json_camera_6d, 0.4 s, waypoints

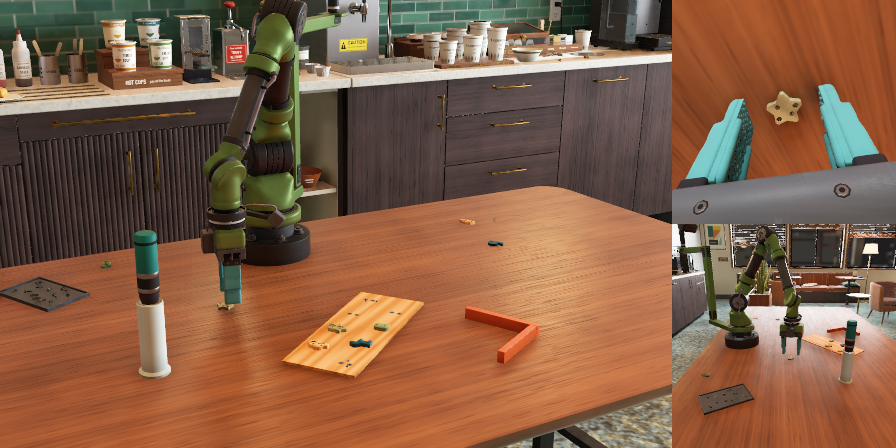R -189 119 1537, 1 95 30, 25 29 -92, 53. Camera 605, 0 -95 -30
{"arm": {"position": [-0.189, 0.119, 1.537], "rotation": [0.968, -0.082, 0.237, 0.251, 0.287, -0.924], "gripper": 0.053}}

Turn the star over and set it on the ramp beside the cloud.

{"arm": {"position": [-0.188, 0.129, 1.541], "rotation": [0.968, -0.079, 0.240, 0.253, 0.288, -0.924], "gripper": 0.049}}
